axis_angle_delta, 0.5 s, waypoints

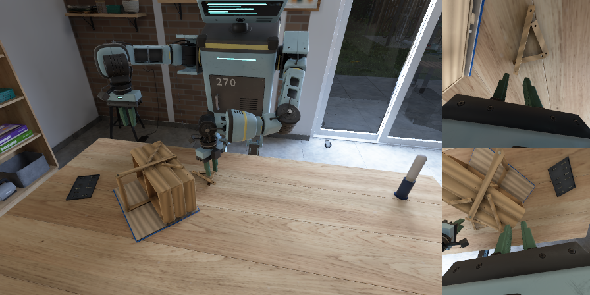R 498 -342 1062, 0 0 -100, 7 -100 0, 21. L 447 -43 841, 4 7 -100, -85 52 0, 30. Base. Camera 1213 162 1468, -82 -18 -54, -21 98 0

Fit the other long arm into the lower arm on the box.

right position: 0.0 0.0 0.0
left position: 0.1 0.1 -2.1
